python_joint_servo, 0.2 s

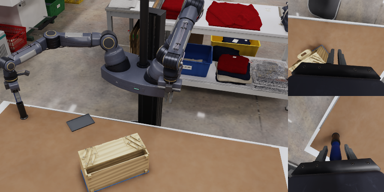R joints 53 70 70 48 -81 86 25, 563 -523 161, 0 0 -100, 54 84 0, 56. L joints -8 3 -23 116 -21 58 11, 345 330 313, 0 -1 -100, -26 97 -1, 11. Torso joints 591. Base. Camera 1377 706 1186, -71 -35 -62, -46 89 2
right.servo_j([0.919, 1.221, 1.213, 0.830, -1.420, 1.505, 0.428])
right.gripper.move(0.056)
left.servo_j([-0.140, 0.051, -0.397, 2.024, -0.370, 1.013, 0.197])
left.gripper.move(0.011)
torso.move(0.591)
base.move(0.000, 0.000, 0.000)

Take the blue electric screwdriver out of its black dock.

right.servo_j([0.923, 1.233, 1.203, 0.831, -1.422, 1.487, 0.428])
